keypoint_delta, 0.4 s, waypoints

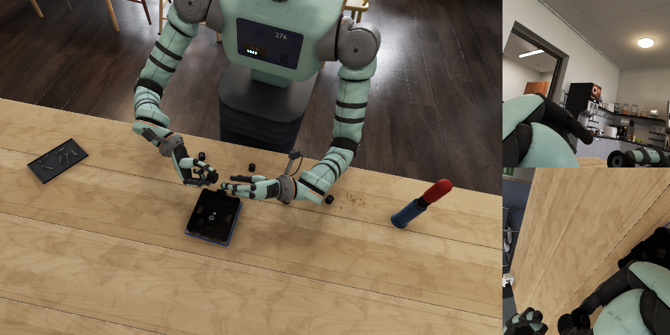R -52 596 355, 93 -20 -32, -2 81 -59, 5, tips 14 26 105, 14 49 106, 6 38 53. L -7 585 338, -92 22 32, 39 56 73, 21, tips 12 -16 104, 13 -63 105, 5 -36 62. Base. Camera 1554, 6 84 54, 100 -7 0

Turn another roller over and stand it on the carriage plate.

R500500500500504497500496503t501509498i501491497m500500500 L463502514503513500498508494t500500500i500500499m500499500 B500500500
